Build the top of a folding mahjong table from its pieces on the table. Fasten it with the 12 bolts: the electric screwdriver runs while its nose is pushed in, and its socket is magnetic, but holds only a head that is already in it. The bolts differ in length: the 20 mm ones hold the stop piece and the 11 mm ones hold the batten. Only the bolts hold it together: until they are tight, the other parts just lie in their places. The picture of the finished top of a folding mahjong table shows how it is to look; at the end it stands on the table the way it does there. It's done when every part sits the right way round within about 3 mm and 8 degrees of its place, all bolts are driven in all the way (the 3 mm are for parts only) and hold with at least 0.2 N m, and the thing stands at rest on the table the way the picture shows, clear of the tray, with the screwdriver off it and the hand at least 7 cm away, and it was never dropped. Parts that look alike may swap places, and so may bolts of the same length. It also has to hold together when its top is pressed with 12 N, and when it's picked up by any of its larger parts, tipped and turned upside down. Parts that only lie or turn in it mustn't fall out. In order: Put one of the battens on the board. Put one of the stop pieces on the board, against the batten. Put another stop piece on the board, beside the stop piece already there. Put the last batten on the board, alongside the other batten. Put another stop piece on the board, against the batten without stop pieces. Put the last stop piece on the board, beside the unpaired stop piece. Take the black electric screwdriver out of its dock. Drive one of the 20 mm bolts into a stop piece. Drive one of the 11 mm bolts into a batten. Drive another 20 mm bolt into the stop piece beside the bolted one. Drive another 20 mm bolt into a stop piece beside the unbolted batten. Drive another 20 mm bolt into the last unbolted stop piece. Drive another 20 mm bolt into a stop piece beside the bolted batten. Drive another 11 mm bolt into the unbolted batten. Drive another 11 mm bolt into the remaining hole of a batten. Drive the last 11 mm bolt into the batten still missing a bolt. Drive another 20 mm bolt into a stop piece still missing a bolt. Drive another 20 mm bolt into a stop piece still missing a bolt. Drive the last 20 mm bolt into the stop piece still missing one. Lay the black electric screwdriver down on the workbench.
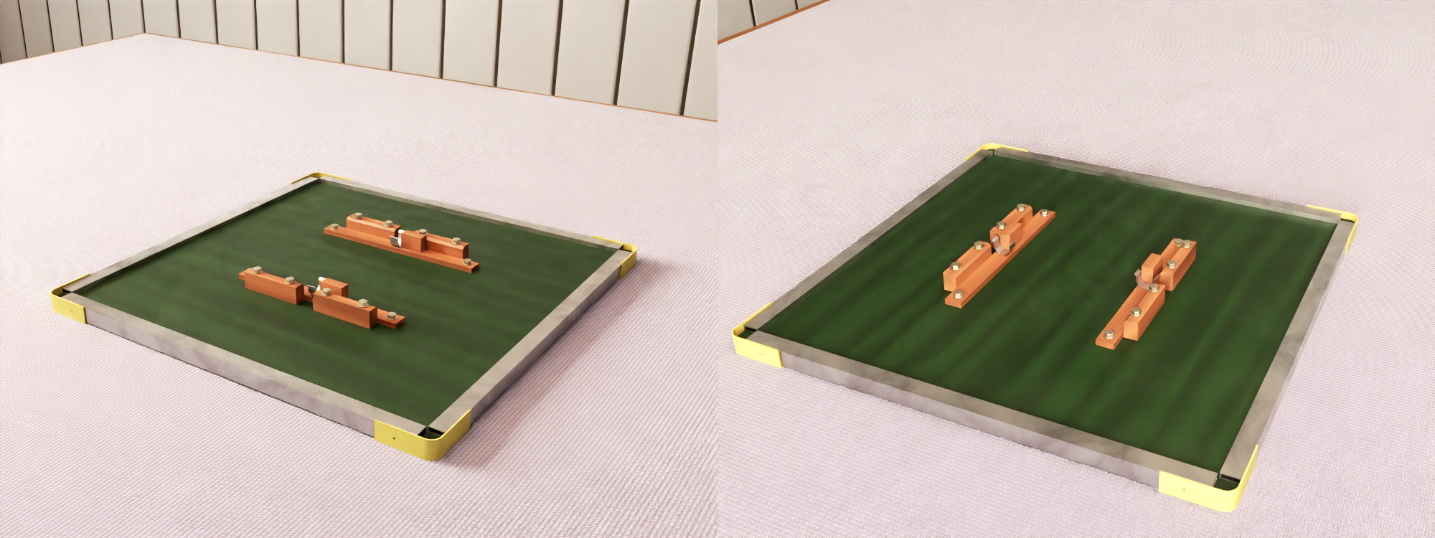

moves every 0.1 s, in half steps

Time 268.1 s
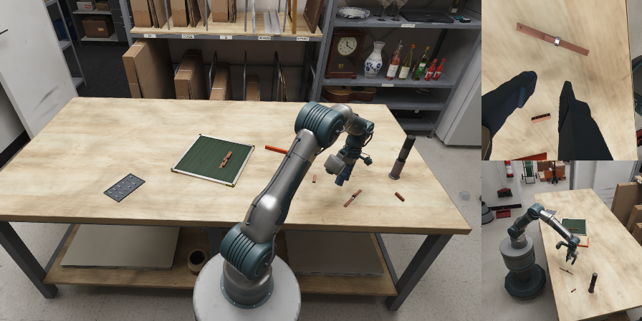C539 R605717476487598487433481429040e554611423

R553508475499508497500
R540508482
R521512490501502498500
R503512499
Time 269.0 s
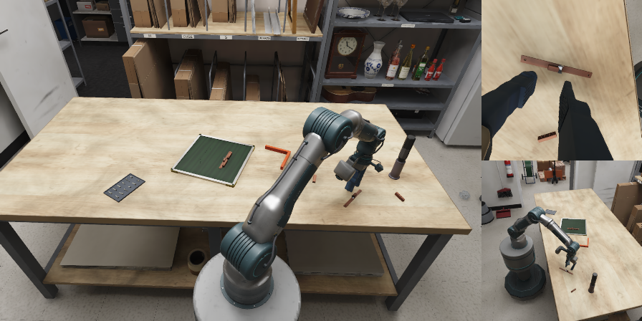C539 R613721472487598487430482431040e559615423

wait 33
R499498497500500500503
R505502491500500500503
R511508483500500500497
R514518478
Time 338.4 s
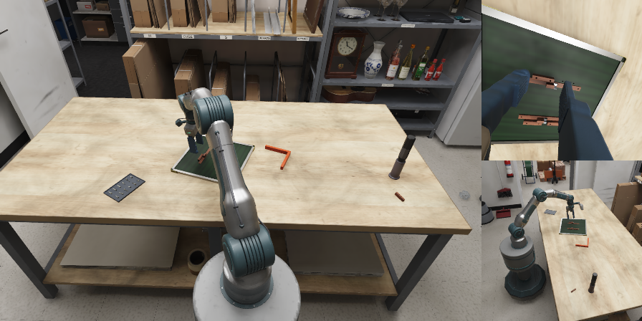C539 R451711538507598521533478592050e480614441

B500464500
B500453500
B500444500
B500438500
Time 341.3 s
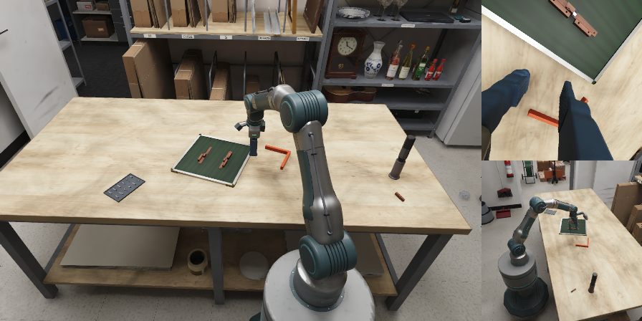C539 R516704524499598521498479598050e542603428

R551490449498434499500
R555494450498436499500
R560496448496436498500
R569498448496438498500
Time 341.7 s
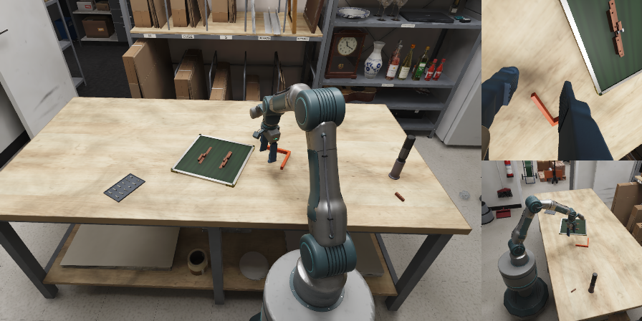C539 R527704513491598517453481586066e550597420

R576498449498438499500
R583500448498440499500
R588500446496440498500
R591502445496442498500
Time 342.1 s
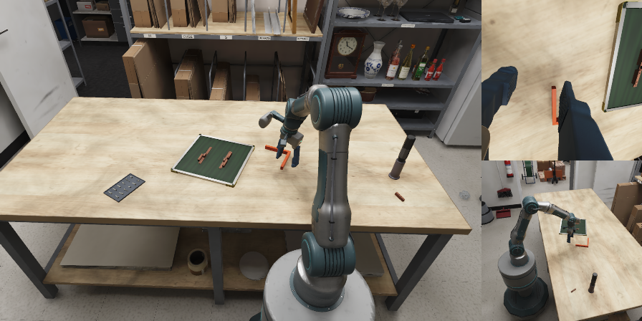C539 R545704503485598510421482558066e558593414

R592502448498444499500
R595504450499446497500
R596506453497448496500
R595506454497450496500
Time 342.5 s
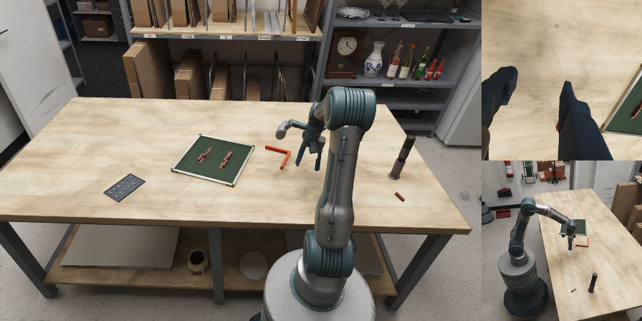C539 R564705492482598503404482524066e565592410

R594506456499452497500
R595504454499452497500
R597506455497452496500
R597506460498452495500
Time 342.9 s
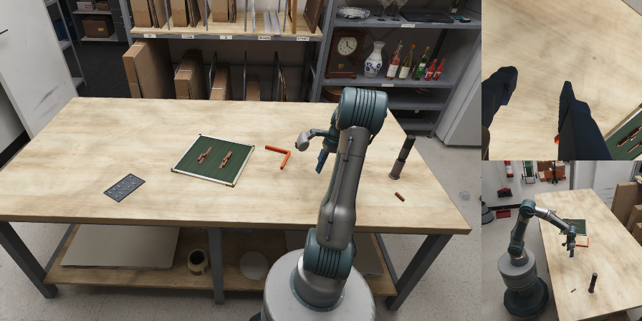C539 R584707483483598497402482489066e572591408

R598508462500452496500
R600508463499452497500
R601508464499452497500
R602506467500452496500
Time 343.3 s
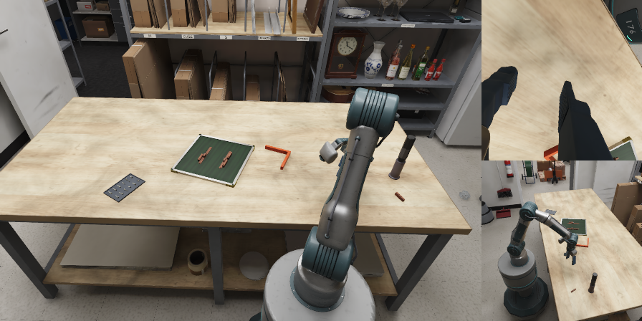C539 R605709476485599492412483456066e579593409

R604506468500452496500
R603510470500452496500
R603510474500450496500
R603512474500448496500
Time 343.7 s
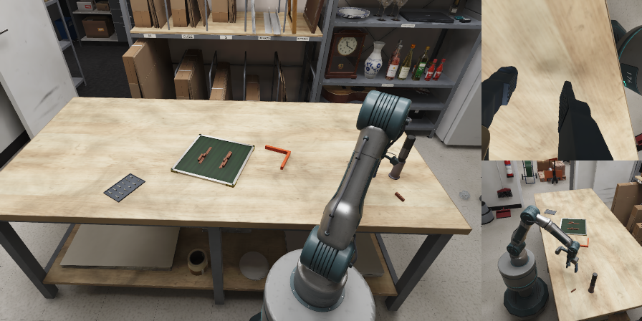C539 R627711470489599489433484427066e588595411

R607512476500446496500
R608512479500444496500
R607510483500440496500
R607510488502438496500
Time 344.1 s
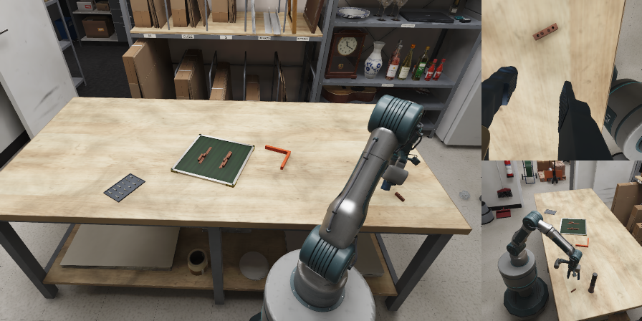C539 R649714466494599486468485406066e598600413

R605512493502434496500
R603514496502432496500
R600516502502432496500
R593518507502438496500
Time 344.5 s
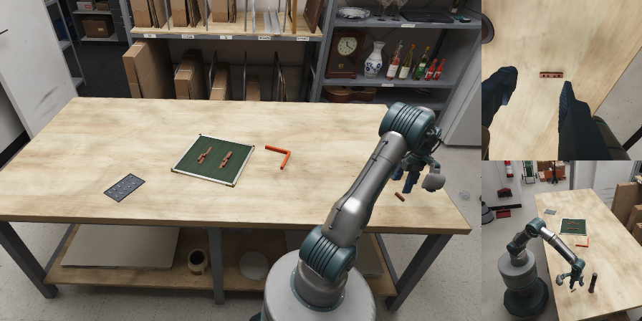C539 R670717466500599487516487402066e608607416

R581518512502448496500
R563518517502462496500
R545520518502480496500
R524520515502492496500
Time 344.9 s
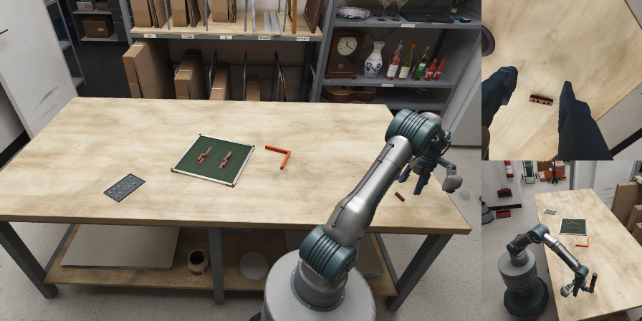C539 R682722469503599488538488408066e616614419

R507516508
R498510504
hold
R498500499500500500500
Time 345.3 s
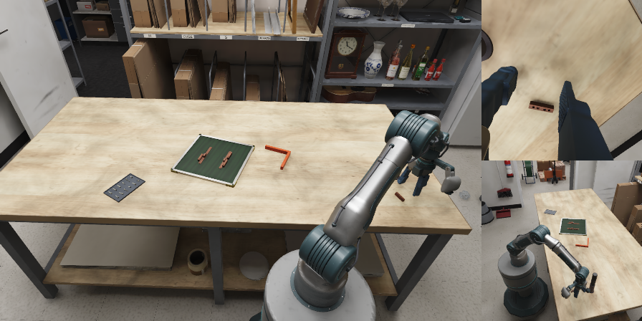C539 R683724470504599489538488409066e617616421

hold
hold
hold
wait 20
R495496497500500500488
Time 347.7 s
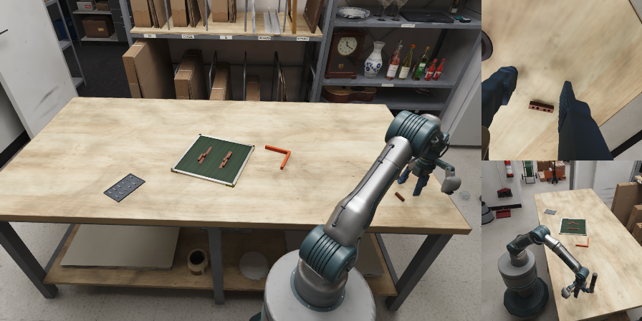C539 R683725470504599489539488409066e617616421

R486496493
R475496487
R464498479500504500500
R458502476500506500500
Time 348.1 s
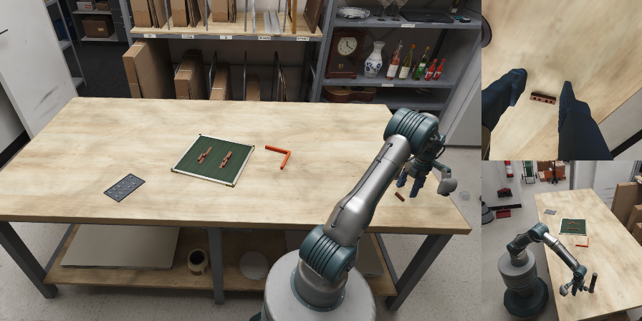C539 R677725467504599488537488408054e614613419

R465506480500506500500
R476510485500504500500
R488512492
R495510497
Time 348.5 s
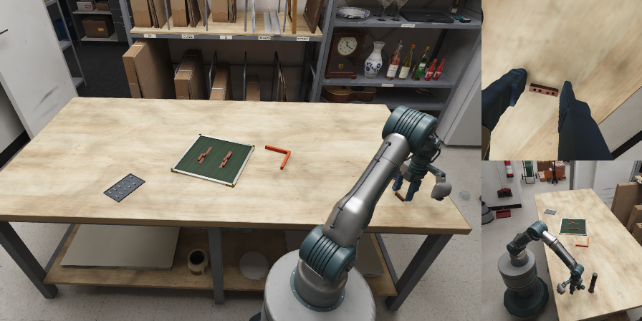C539 R673727465504599488535488407054e612610418

hold
hold
hold
R499498497
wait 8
R498500499
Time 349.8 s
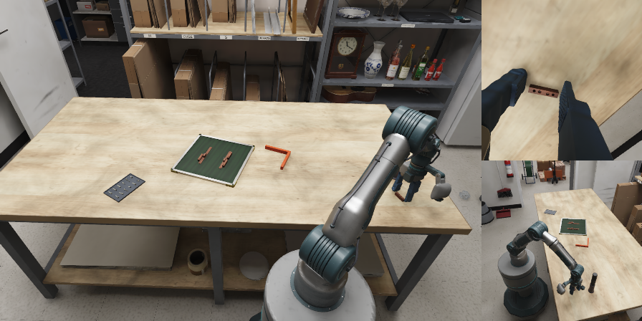C539 R673728465504599488535488407054e612611418

R498504499
R498504499
hold
R498498499
R498498499501500498488
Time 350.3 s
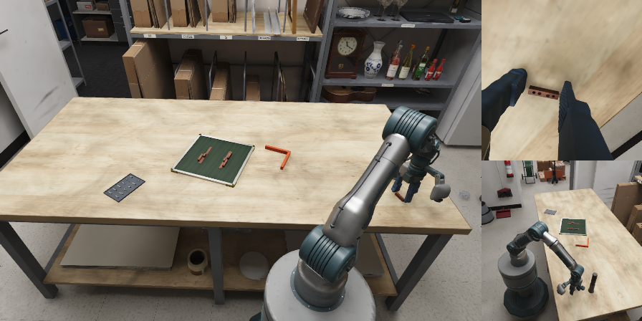C539 R673729465504599488535488407054e613611419

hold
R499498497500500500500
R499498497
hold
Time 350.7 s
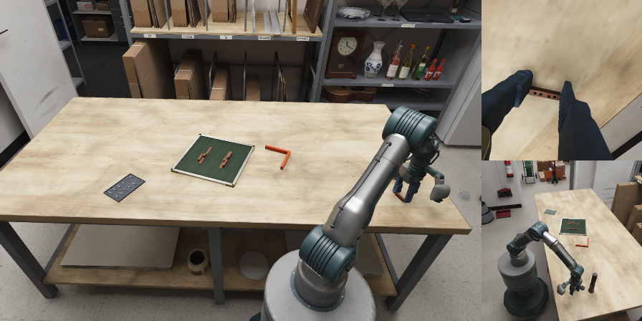C539 R673729465504599488535488407046e613611419

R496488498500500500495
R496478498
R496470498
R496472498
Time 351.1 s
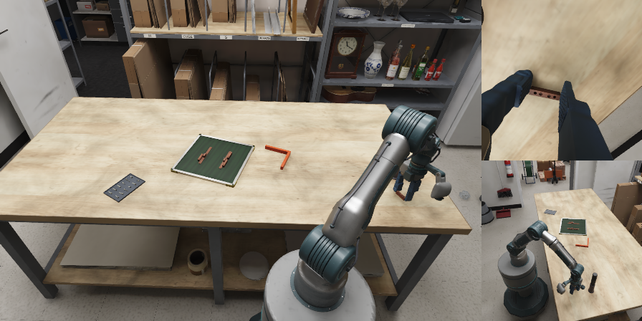C539 R673726465504599488535488407046e612610418

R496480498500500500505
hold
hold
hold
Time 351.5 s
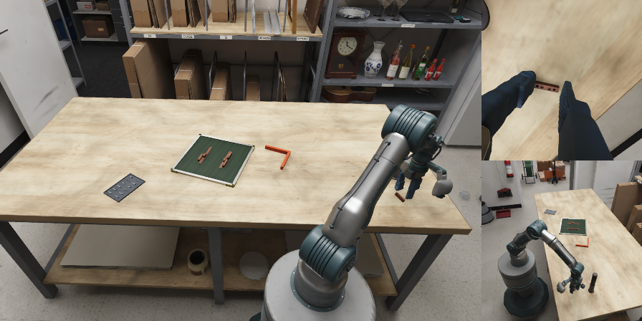C539 R673724465504599488535488407041e611609417

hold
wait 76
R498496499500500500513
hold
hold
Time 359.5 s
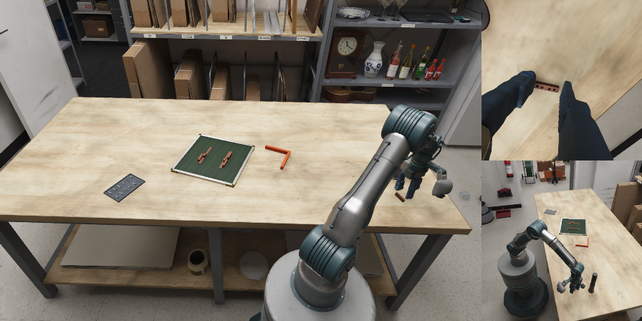C539 R673724465504599488535488407050e611609417

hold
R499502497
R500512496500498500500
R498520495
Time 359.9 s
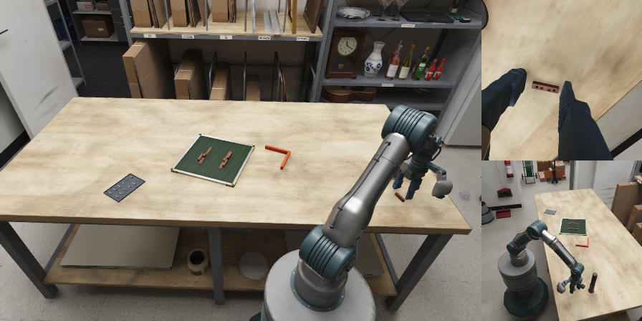C539 R673725465504599488535488407054e612610417

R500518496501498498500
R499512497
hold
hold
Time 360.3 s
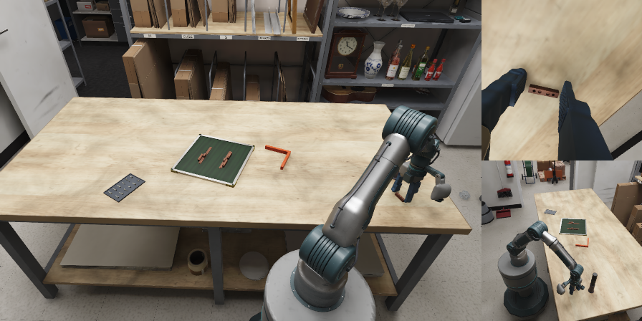C539 R673728464504599488536488408054e612611418

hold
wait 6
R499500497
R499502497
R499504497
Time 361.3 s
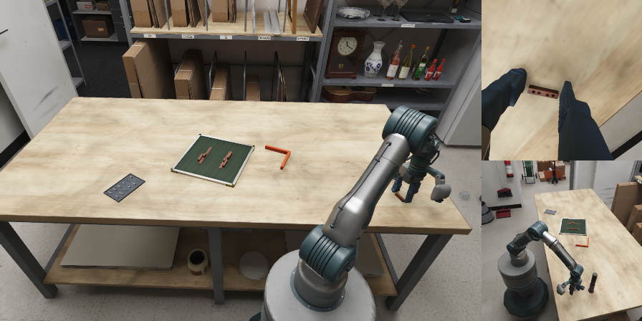C539 R673729464504599488536488408054e612611418

hold
R498500499
R498498499502500501484
hold
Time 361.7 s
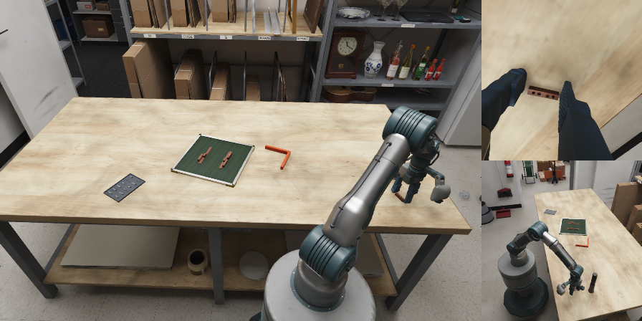C539 R673730464504599489536488408054e613611418

R496498498500500500500
R496498498
hold
hold
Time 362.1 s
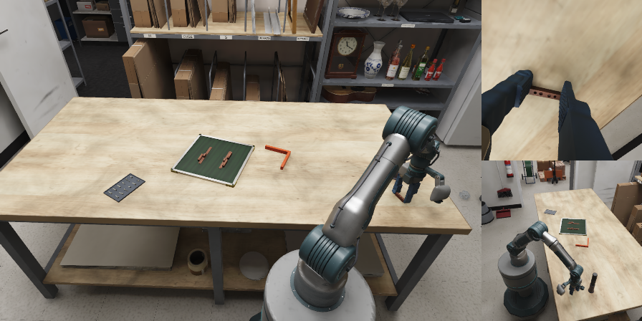C539 R673730464504599490536489407045e613611418

hold
hold
hold
R498498499500500500490
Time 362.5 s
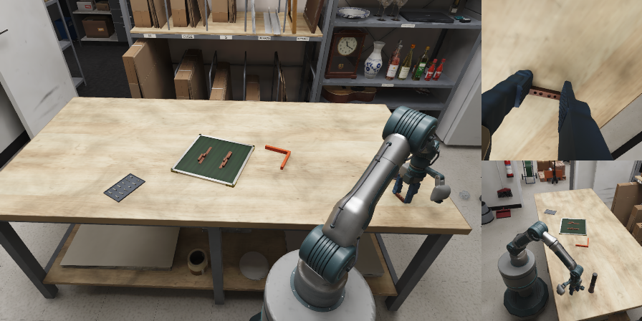C539 R673730464504599489536488408045e613611418

R498496499
R499488497
R501476498
R501470498
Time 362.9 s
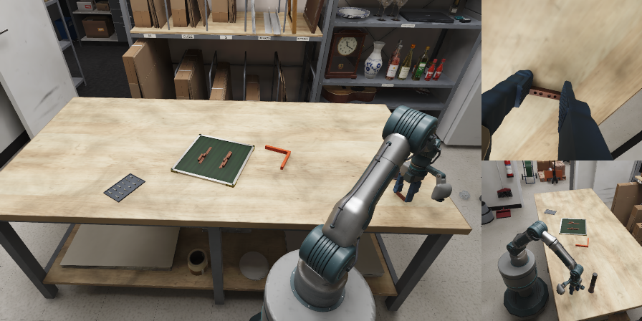C539 R673727464504599489536488408045e612610417

R498472499
R498482499
R498490499
hold
hold
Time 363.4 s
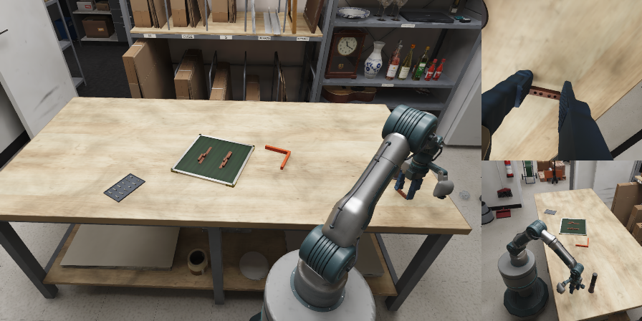C539 R673724464504599489536488408045e611609417

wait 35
R498496499
R496490498502504496500
R496484500503508495500
R491486500504512488500
R490490502506518485500
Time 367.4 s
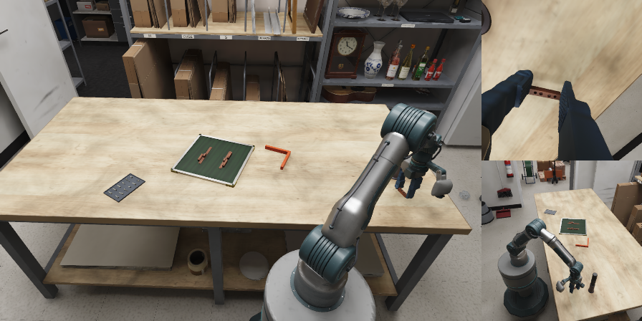C539 R673722464507599490531488406045e609607415

R487492503506522479500
R487492504506524476500
R486494506506526476500
R483494507503528477500
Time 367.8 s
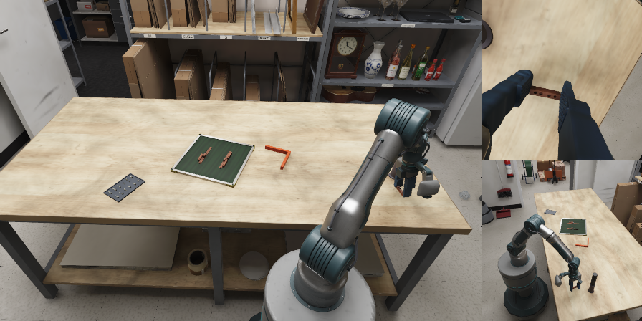C539 R670721466522597492512489401045e603603415

R483494507501528476500
R482494509501526476500
R482494509499526475500
R479494510499526475500
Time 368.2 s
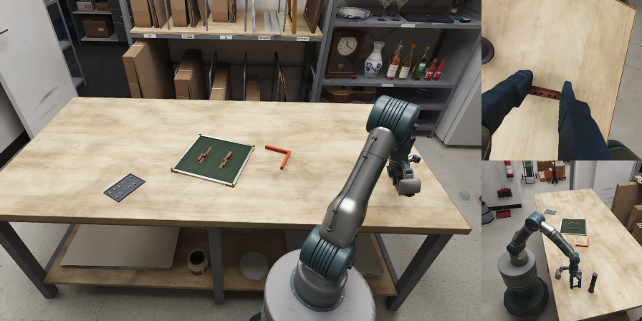C539 R667721468537592486490489401045e597602417

R477494511497528476500
R477494511495528475500
R477496511495528475500
R478496513495526475500
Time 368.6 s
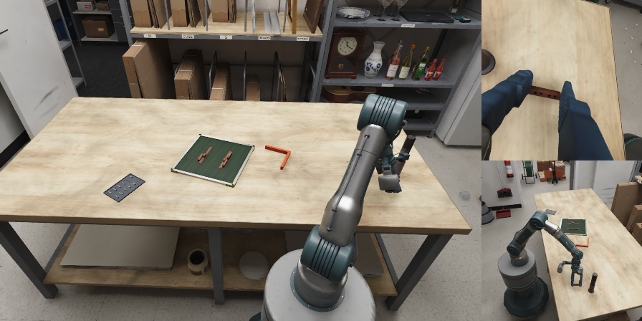C539 R663720470550583475469491406045e593604424

R476496512492526476500
R475496514489528477500
R477496515489528478500
R478496513488528480500
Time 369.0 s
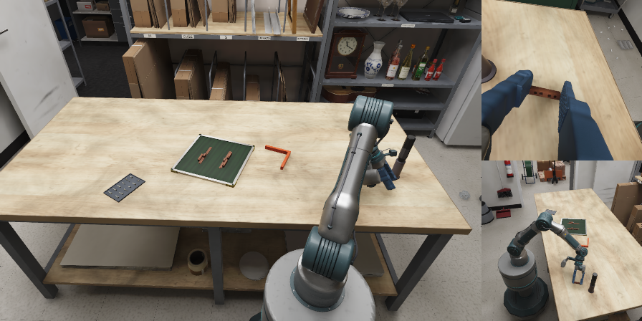C539 R658719474556572460449492414045e591611434

R480496512488528480500
R482496513486528479500
R481498515485526481500
R480500512483526480500
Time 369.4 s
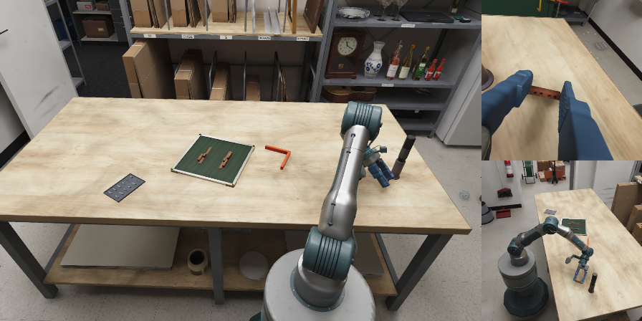C539 R654719477556559442432493427045e591622445

R481500511482526482500
R484500510483526485500
R487502509484522487500
R487506507486518488500
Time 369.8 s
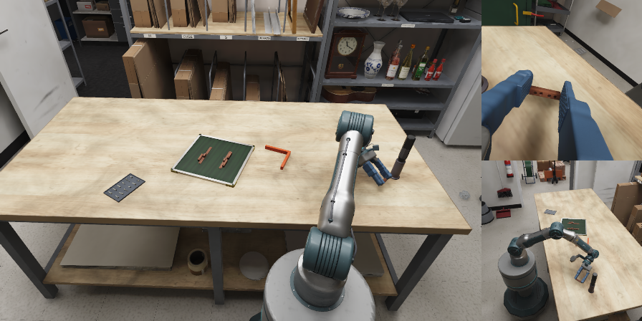C539 R651720480549545426419493442045e592635455

R491514504490512493500
R495520502496508495500
R497520501
R498518499
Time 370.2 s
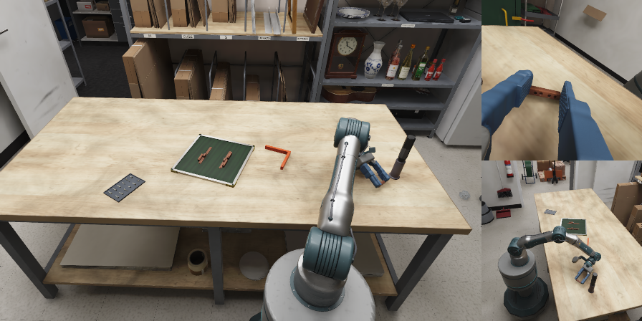C539 R650724481546539420415494448045e593644459

R498512499500500500500
R499506497
R501502498
R499500497500500500515
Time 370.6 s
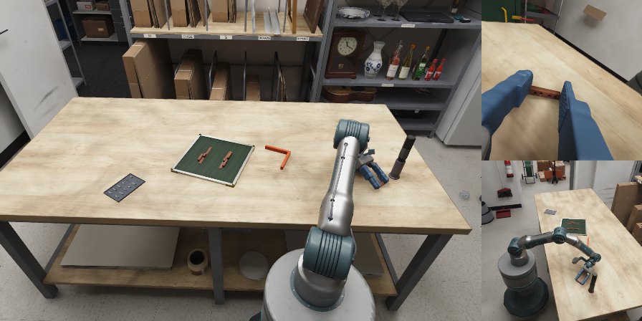C539 R650726481546539420415494448045e594645459

R498500499500500500507
R498498499
hold
hold
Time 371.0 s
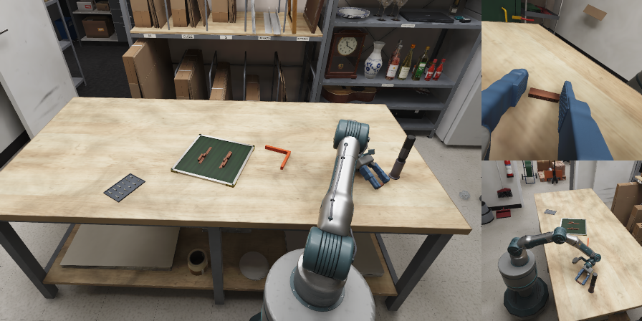C539 R650726481546539420415494448052e594645459

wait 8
R497496496
R497494496
R497488496
R496480498
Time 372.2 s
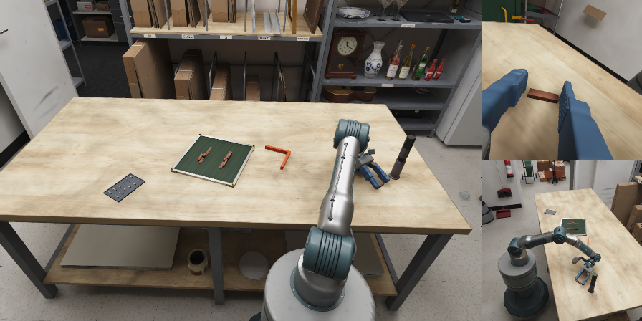C539 R650725481546539420415494448052e593645459

R497474496504500502514
R498472495509500505500
R502474492519500512500
R505482491529500522500
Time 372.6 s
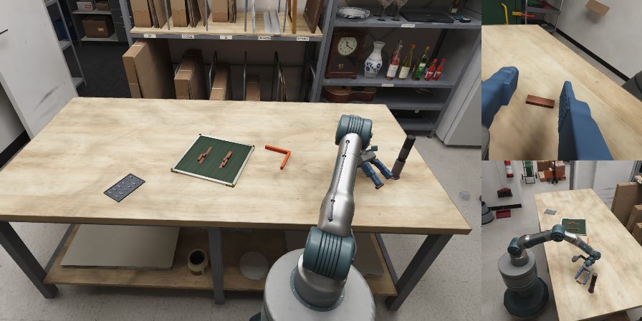C539 R650721480544546423415494448065e593637455

R509490487542500528500
R514496482548500534500
R515498479550498534500
R516500477551500537500
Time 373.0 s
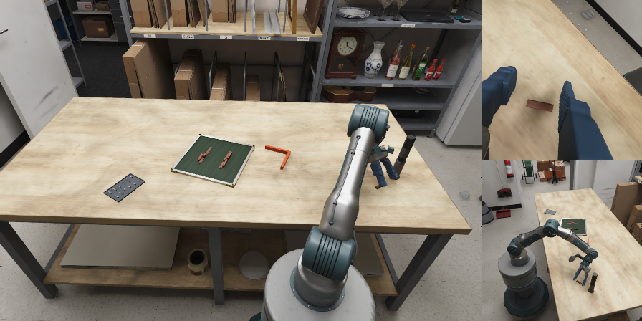C539 R652720477533573440417492445066e597620441

R516500477551500537500
R515500479551502537500
R512500481547502535500
R509498487540500532500
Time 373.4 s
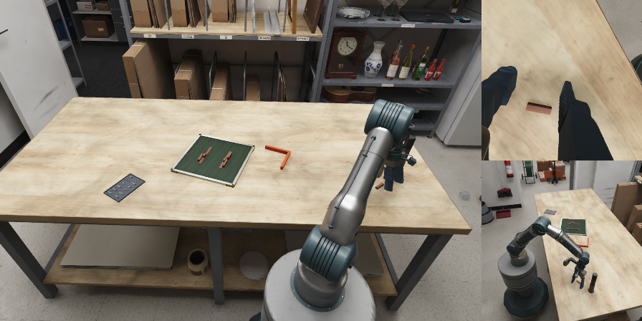C539 R656721472506596474419489442066e602609425

R504502493532500525500
R497508496524502519500
R495510502516502513500
R491510504
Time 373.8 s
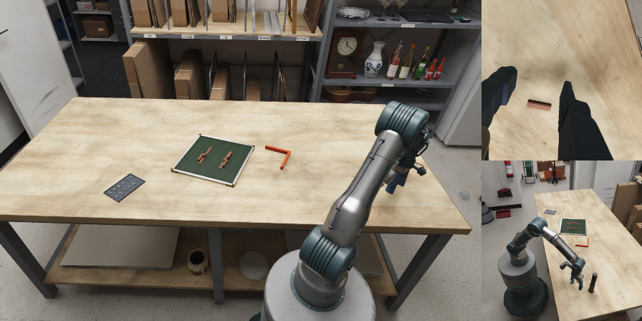C539 R656723472492599492421488440066e606607419

R491510504
R493504501
hold
hold
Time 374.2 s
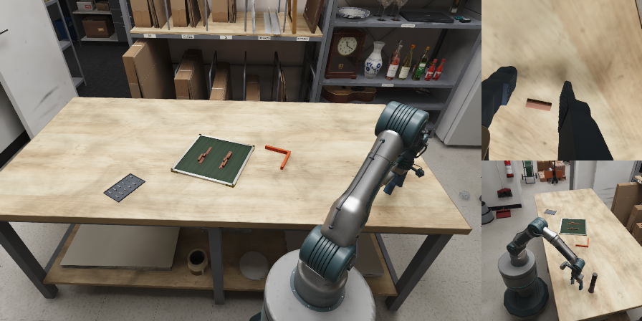C539 R655725472491599492421488440066e607608419

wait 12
R498498499500500500488
R493498505
R485498517
R477500527
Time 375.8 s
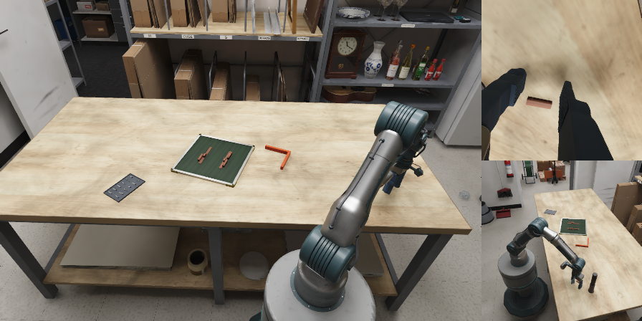C539 R654725474491599492421488440056e606608420

R476502530500502500500
R477506527
R483510520502502501500
R492512512502502501500
